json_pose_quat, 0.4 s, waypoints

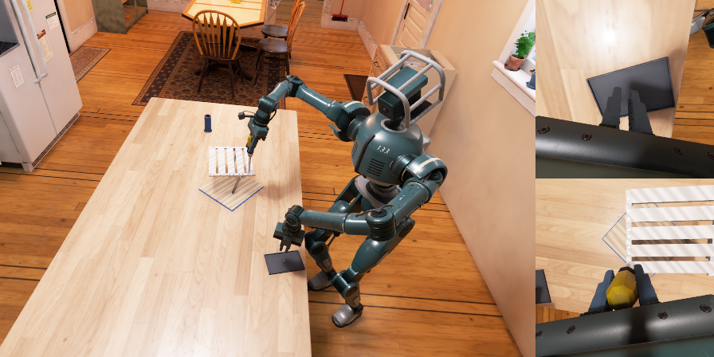R 473 -333 287, 29 -4 -96, -16 -99 0, 28. L 501 65 66, 3 -10 -99, -71 70 -9, 12. Base. Camera 1070 781 1180, -41 -65 -64, -88 47 9
{"right": {"position": [0.473, -0.333, 0.287], "rotation": [0.010, 0.986, -0.078, 0.147], "gripper": 0.028}, "left": {"position": [0.501, 0.065, 0.066], "rotation": [0.007, 0.386, -0.921, 0.054], "gripper": 0.012}, "base": [0.000, 0.000, 0.000]}

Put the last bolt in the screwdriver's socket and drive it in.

{"right": {"position": [0.473, -0.333, 0.288], "gripper": 0.015}, "left": {"position": [0.499, 0.075, 0.034], "rotation": [-0.002, 0.535, -0.845, -0.001]}}
